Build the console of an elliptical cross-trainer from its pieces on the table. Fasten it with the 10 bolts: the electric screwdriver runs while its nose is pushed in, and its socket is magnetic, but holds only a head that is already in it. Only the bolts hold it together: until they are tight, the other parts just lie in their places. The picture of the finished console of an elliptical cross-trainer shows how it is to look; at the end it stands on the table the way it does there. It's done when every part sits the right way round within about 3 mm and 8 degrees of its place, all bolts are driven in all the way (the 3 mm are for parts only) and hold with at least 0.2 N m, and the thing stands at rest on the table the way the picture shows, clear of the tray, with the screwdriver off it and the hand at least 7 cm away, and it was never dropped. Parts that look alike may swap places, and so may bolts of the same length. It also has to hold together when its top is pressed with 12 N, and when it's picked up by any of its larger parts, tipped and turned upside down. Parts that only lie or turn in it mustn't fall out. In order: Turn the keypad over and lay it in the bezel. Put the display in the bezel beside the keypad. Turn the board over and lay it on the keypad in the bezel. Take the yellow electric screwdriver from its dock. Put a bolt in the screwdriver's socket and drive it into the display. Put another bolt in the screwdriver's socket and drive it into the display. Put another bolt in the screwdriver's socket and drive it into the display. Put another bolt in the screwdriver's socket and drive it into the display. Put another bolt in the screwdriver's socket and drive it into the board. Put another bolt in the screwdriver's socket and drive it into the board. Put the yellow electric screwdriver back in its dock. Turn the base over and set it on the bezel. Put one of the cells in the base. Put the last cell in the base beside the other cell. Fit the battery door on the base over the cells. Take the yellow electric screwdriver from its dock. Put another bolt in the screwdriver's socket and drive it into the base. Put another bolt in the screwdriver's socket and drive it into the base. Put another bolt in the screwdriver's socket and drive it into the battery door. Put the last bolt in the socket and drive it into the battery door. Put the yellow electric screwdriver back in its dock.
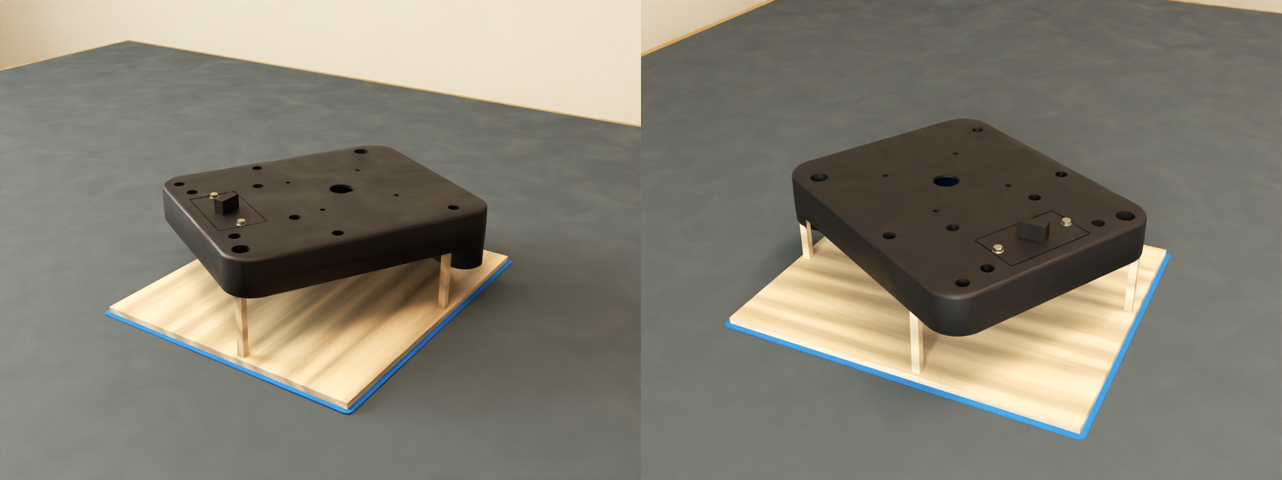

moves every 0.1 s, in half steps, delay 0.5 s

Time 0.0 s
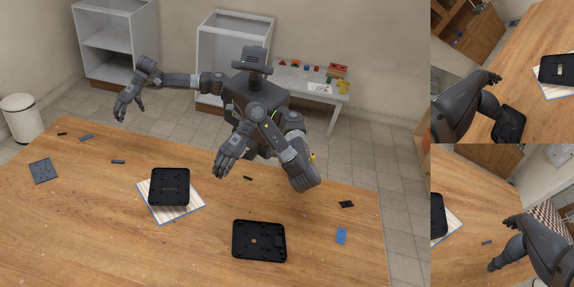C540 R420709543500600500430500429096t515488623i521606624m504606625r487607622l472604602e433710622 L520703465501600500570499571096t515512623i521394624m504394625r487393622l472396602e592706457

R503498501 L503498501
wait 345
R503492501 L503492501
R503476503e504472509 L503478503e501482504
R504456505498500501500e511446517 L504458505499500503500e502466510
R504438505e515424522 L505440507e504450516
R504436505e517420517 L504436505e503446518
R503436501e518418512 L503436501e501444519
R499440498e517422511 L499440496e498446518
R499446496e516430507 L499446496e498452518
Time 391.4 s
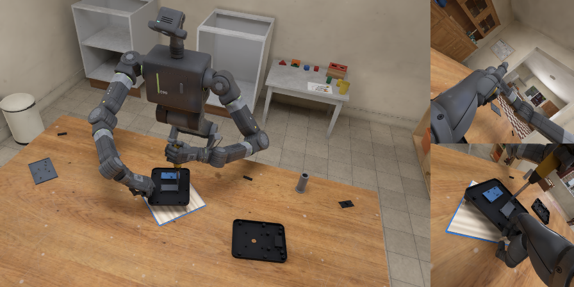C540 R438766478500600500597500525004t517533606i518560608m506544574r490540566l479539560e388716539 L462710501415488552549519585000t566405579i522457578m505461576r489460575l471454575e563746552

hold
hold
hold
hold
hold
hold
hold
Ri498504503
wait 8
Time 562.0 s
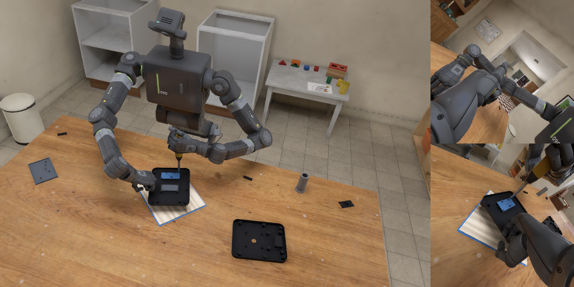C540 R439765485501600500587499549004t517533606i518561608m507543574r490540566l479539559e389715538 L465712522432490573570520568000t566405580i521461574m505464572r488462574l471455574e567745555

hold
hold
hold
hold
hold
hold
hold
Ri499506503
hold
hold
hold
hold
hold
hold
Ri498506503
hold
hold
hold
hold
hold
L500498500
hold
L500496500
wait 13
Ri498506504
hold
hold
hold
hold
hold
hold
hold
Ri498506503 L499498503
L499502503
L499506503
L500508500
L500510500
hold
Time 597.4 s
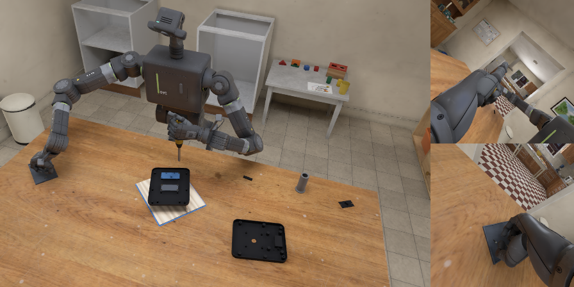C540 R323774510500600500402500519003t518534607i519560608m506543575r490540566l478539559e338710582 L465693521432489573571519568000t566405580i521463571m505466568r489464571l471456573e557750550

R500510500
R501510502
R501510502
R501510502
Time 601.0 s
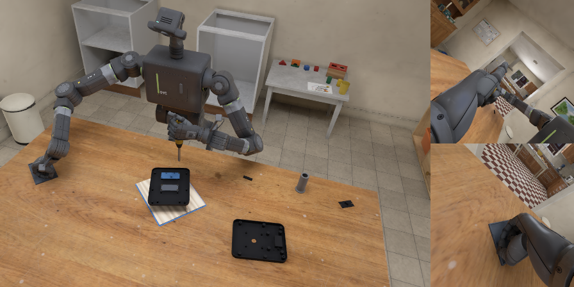C540 R323780508500600500402500519000t517539607i519552608m506543574r490540566l478539559e339713580 L465693521432489573571519568000t566405580i521463571m505466568r489464571l471456573e557750550

Rm500500497r500500497l500500498
Rt501506496m500500497r500500497l500501498
Rm500500497r500501497l500501498
Rm500500497l500501498
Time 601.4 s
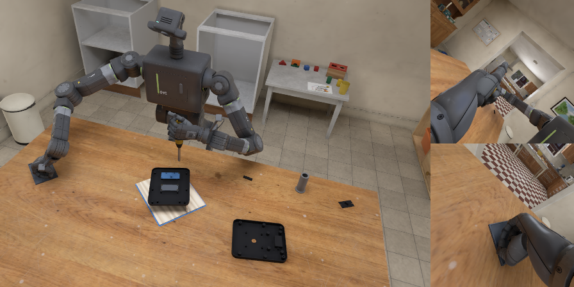C540 R323779508500600500402500519000t518538607i520552608m506543570r490540562l479539556e339713580 L465693521432489573571519568000t566405580i521463571m505466568r489464571l471456573e557750550

Rm500500497r500501498l500501498
Rm500501498r500501498l500501498
hold
Rm500501499r500501499l500501499
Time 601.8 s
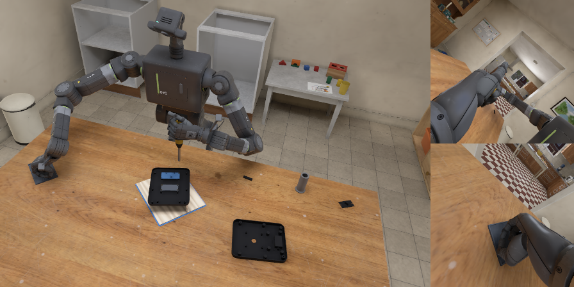C540 R323779508500600500402500519000t517538607i520552608m506543566r490540559l479540554e339712580 L465693521432489573571519568000t566405580i521463571m505466568r489464571l471456573e557750550

Rt502507496i501494496r500502499
Rt502513492i502489492m500500501r500501501l500500501
Rt503519487i503483487
R501490502t504521485i504481485r499500500 L499496503
R501480502m500500499l500500499 L496496502
R503466505503494496500t504522485 L494496501501498497500
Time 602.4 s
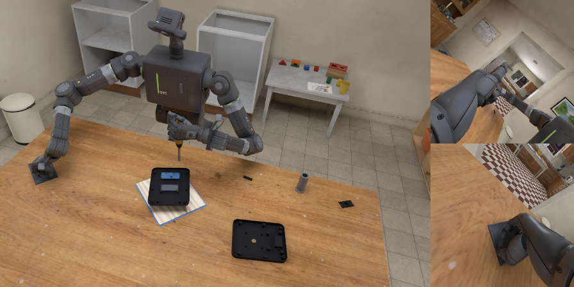C540 R323779508500600500402500519000t517538606i520552608m506545563r490542556l478542551e339712580 L465693521432489573571519568000t566405580i521463571m505466568r489464571l471456573e557750550

R509458509507488492500 L493496499
R517460514513478486500i505480484 L491496500504496498500
R527470517516468480500 L487494500504496498500
R530480522521460475500 L485494501505496497500
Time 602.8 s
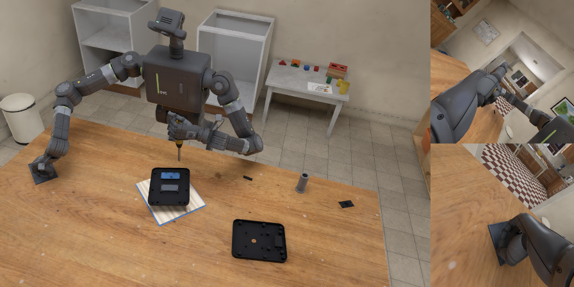C540 R323778508500600500402500519000t517539606i519552608m506544564r490543557l478542552e339712580 L464693521432489573571519568000t566405580i521463571m505466568r489464571l471456573e557750550

R534486525523456472500m500501500 L482492501503496496500
R536488524525452471500 L479494500505494497500
R540488524522450470500 L477494499505494497500
R538488520521448471500 L476494497507494496500
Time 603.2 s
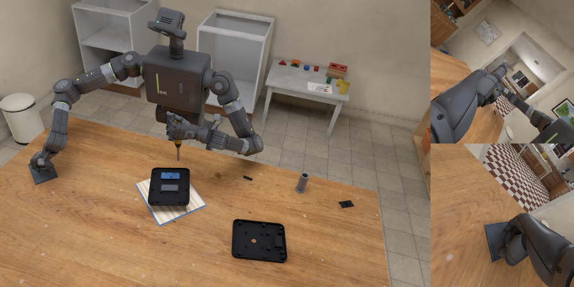C540 R325771510506600506401506509000t517539607i519552609m506545563r489543556l478542551e336708583 L462693521431488571569517570000t566405580i521463571m505466568r489464571l471456573e557749549

R537488519519450472500e494486506 L474492498507494496500
R538488516518448470500 L470492498509492495500
R539488518515448469500 L467492497509492495500
R538488516513448470500 L467492497509492495500
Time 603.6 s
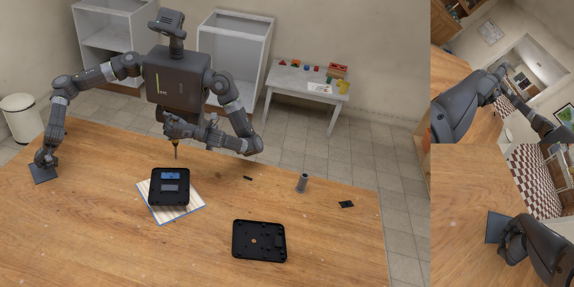C540 R332769515520595525405525482000t517539607i519552609m506545563r489543556l478542551e335706586 L458692521429487569568513573000t566405580i521463571m505466568r489464571l471456573e557749547

R538490516510448472500 L464492497509492495500m500499495
R539490513507446471500i505480483 L461492496509492495500
R538490511506446469500 L459492495507490496500
R537488510504446470500 L459490495507490496500i500500496
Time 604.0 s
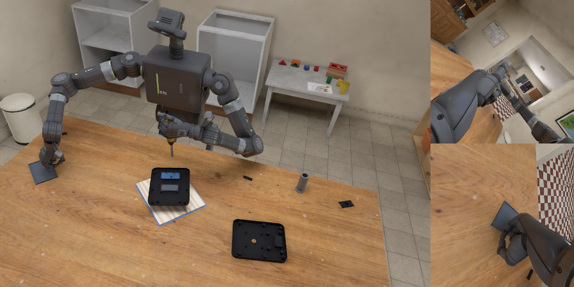C540 R340766520525586545423546456000t517539607i519552609m506545563r489543556l478542551e334704587 L452691520426484565565508576000t566405580i521463571m505466568r489464571l471456573e556747543

R537488510503446471500 L460490497506492494500
R540486510498446471500 L459490495506492494500
R539486509496446471500 L459490495507492496500
R538486511493446470500e499498503 L459490495505492497500m500499495
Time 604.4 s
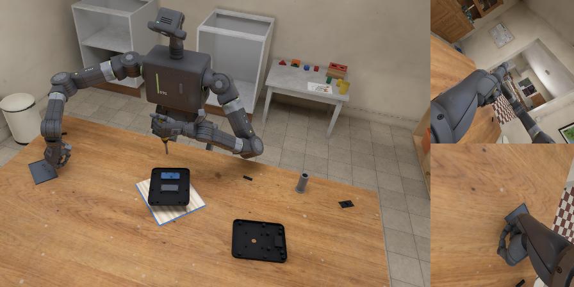C540 R347764523523578559452561437000t517539607i519552609m506545563r489543556l478542551e334704587 L445690519422482560561501579000t566405580i521463571m505466568r489464571l471456573e554745538

R538488511493446470500 L459490495505492497500
R537486510491446471500 L460490497503492496500
R539488509488448470500 L458492498503492496500
R538486507485448472500 L458492498501494497500
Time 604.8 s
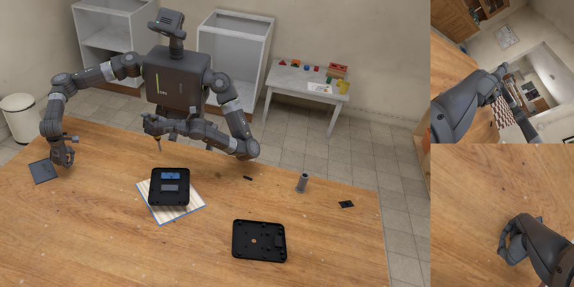C540 R353762525514574566490568427000t517539607i519552609m506545563r489543556l478542551e334705587 L436688517419481555557496582000t566405580i521463571m505466568r489464571l471456573e547745533

R536486508482448471500 L458492498502494499500
R535484506482450471500 L462490498500494500500
R533486507480450472500 L462490498500494500500
R535486506478450471500 L461490496499494498500
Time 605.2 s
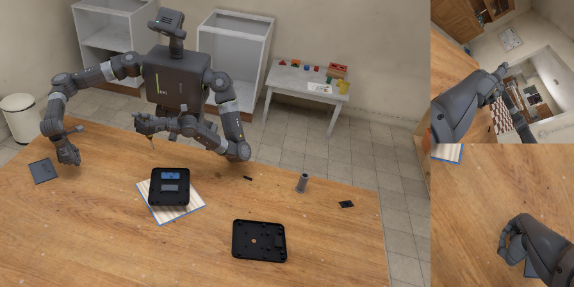C540 R360760527505575566530562427000t517539607i519552609m506545563r489543556l478542551e334706587 L427687516416480551553493585000t566405580i521463571m505466568r489464571l471456573e536747531

R535486506476452472500 L461488496499494498500
R534484504473454471500 L460488497497496499500e458494489
R532484505470454470500 L459488495496496500500e470484478
R531486504469456471500 L458488493496496500500e478476471
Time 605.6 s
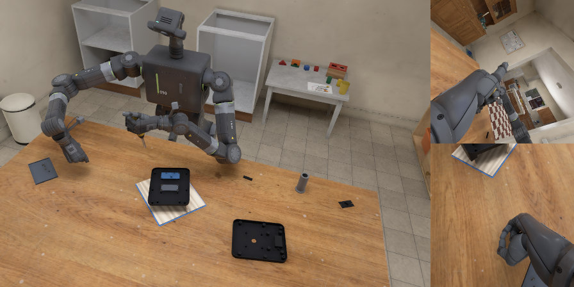C540 R366758527499582557564545437000t517539607i519552609m506545563r489543556l478542551e334707588 L419686515414480547550492586000t566405580i521463571m505466568r489464571l471456573e525749531

R530486504467458472500 L460488494496496500500e478474471
R529486503465458473500 L460490494494498501500
R529486503462458473500t505521484e499506514 L460490494494498501500
R528486501461460473500 L459490495494500501500m500499495
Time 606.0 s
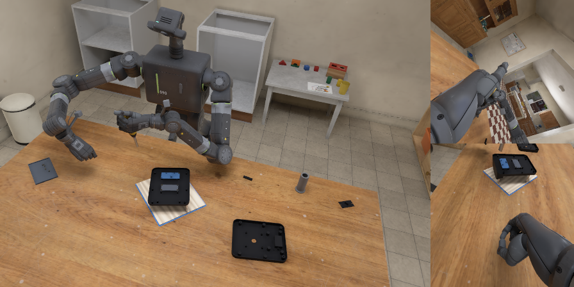C540 R372756527499591541588521457000t517539607i519552609m506545563r489543556l478542551e334709590 L410684514413480545547493588000t566405580i521463571m505467568r489464571l471456573e517748529

R528486501459462474500 L460488494491500500500
R530488500458464473500 L460488494491500500500
R529488498456466474500 L461488496491500500500e467482486
R528488496454468475500 L461488496489500501500
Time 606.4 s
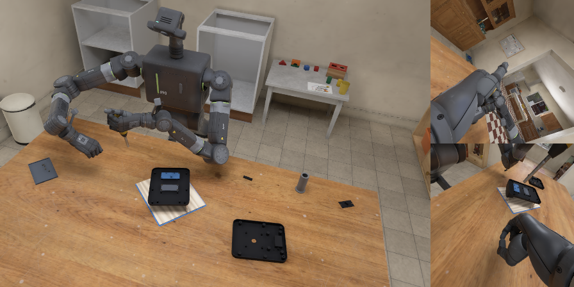C540 R378754527507598521598497482000t517539607i519552609m506545563r489543556l478542551e334711592 L402683512412481544546496589000t566405580i521463571m505467568r489464571l471456573e511745525

R528490496453470475500 L459490495489502501500
R527490495452470474500 L460488494489502501500
R524492494450472475500 L463490495489502501500
R526492493448474476500 L464490497489502501500
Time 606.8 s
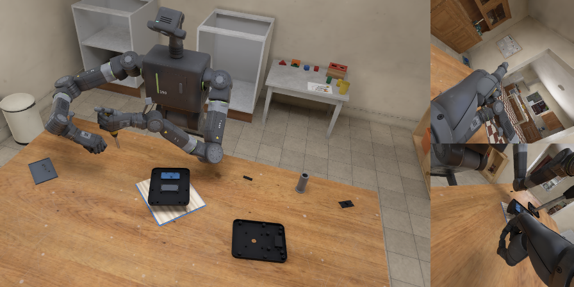C540 R383752526522597497597478511000t517539607i519552609m506545563r489543556l478542551e334713595 L394681511413482545546502589000t566405580i521463571m505467568r489464571l471456573e505742523

R527494492446478477500t505521485e507522512 L466490496488504499500
R528494489446480477500 L469490496490504499500
R525494484446482477500 L473490496490504499500
R525494482445482478500 L476492497491502500500e490464481
